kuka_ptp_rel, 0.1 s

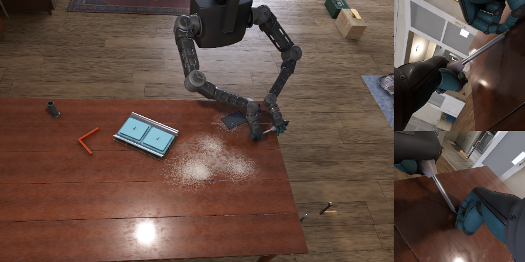R joints 66 11 -98 72 32 -59 79, 597 32 -4, 0 0 -100, 100 7 0, 0, tips 17 41 106, 20 50 107, 7 45 63, -10 43 56. L joints 43 40 -79 90 -29 -49 72, 643 192 23, 60 28 -74, -78 39 -49, 0, tips 36 -61 104, 20 -34 73, 5 -33 72, -9 -30 66. Torso joints 415. Base. Camera 1385 -773 1419, -53 28 -80, 36 93 8

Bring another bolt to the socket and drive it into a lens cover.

L: PTP_REL {A1 -0.02, A2 -0.11, A3 0.01, A4 -0.09, A5 -0.04, A6 -0.01, A7 0.00}
